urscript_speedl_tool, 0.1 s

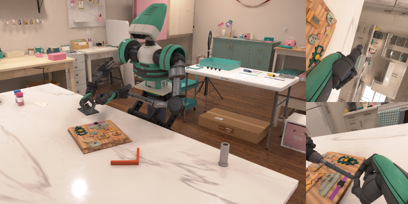R -386 632 1598, 47 64 -61, -75 -8 -66, 0, tips 18 39 106, 19 52 108, 7 44 65, -10 42 58, -22 41 53. L -328 471 1473, -80 -52 -29, 10 -61 79, 0, tips 66 -95 79, 22 -38 75, 5 -37 75, -11 -32 70, -28 -41 73. Base. Camera 713, 1 34 94, 100 -2 0

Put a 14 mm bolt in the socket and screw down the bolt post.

speedl(in_tool([-0.014, 0.001, 0.000, 0.00, 0.00, 0.00]), a=5) # right
rq_move(255) # right
set_thumb([0.000, 0.000, 0.000]) # right
set_index([0.000, 0.000, 0.000]) # right
set_middle([0.000, 0.000, 0.000]) # right
set_ring([0.000, 0.000, 0.000]) # right
set_little([0.000, 0.000, 0.000]) # right
speedl(in_tool([0.000, 0.000, 0.000, 0.00, 0.00, 0.00]), a=5) # left
rq_move(255) # left
set_thumb([0.000, 0.000, 0.000]) # left
set_index([0.000, 0.000, 0.000]) # left
set_middle([0.000, 0.000, 0.000]) # left
set_ring([0.000, 0.000, 0.000]) # left
set_little([0.000, 0.000, 0.000]) # left
set_base([0.000, 0.000, 0.00])
